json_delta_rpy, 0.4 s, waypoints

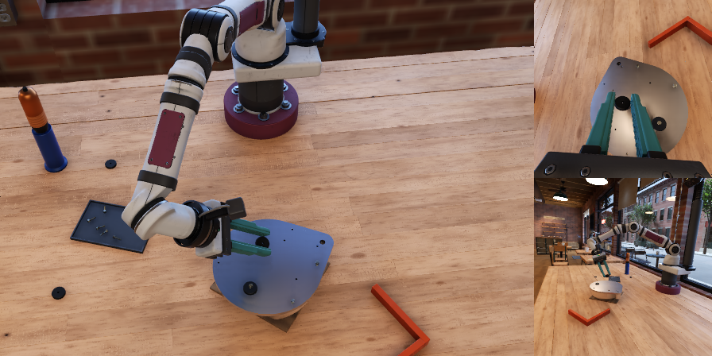R 440 -49 130, -21 67 -71, 94 -6 -33, 23. Camera 985 -111 954, -64 8 -77, 12 99 0

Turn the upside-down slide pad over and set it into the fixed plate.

{"arm": {"position": {"x": 37.3, "y": 48.4, "z": -36.4}, "rotation": {"roll": 21.0, "pitch": -18.6, "yaw": -3.7}, "grip": 0.00}}
